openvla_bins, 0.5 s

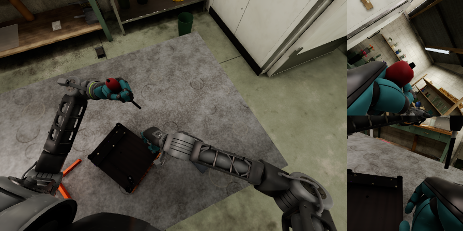R -110 128 623, -31 53 79, -60 -75 27, 7, tips 17 32 106, 18 63 107, 6 44 74, -10 41 66. L -139 -36 438, 62 69 -38, -76 65 -5, 0, tips 34 -65 102, 20 -39 67, 5 -38 67, -10 -35 61. Base. Camera 737, 0 -36 -93

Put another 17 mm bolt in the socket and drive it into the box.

164 129 131 140 111 57 19 128 128 128 128 128 128 128 128 128 128 128 128 162 76 126 132 149 130 0 128 128 128 128 128 128 128 128 128 128 128 128 128 128 128
